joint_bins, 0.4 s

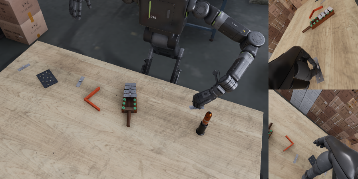R joints 13 116 20 120 -73 72 -143, 353 -338 473, 0 0 -100, 100 0 0, 96, tips 15 -12 123, 21 106 124, 4 106 125, -13 107 122, -28 104 102. L joints 28 74 -42 95 105 -53 -56, 406 371 94, 0 -1 -100, -52 86 -1, 0, tips 15 -36 124, 16 -55 125, 6 -44 67, -10 -42 59, -21 -41 53. Torso joints 322. Base. Camera 1194 317 1083, -58 -25 -77, -40 92 1

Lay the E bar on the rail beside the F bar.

128 128 128 128 129 128 128 255 128 128 128 128 128 128 128 128 128 128 128 128 128 128 128 151 92 112 149 75 123 187 0 128 128 128 128 128 128 128 128 128 128 128 128 128 128 128 127 128 128 128
